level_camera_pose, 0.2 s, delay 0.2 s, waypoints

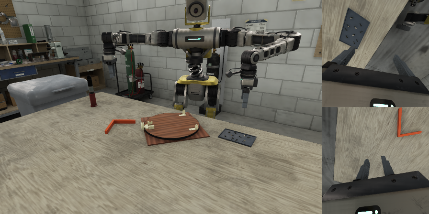R -297 235 1129, 0 100 -1, -1 -1 -100, 35. L 393 334 875, 0 100 0, 34 0 94, 110. Base. Camera 481, -1 37 93, 100 4 0
R426559532500600499499499400035 L598583469500600500534500594110 B500500500

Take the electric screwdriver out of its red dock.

R428559528500600499498499400034 L603583470500600500530500595110 B500500410
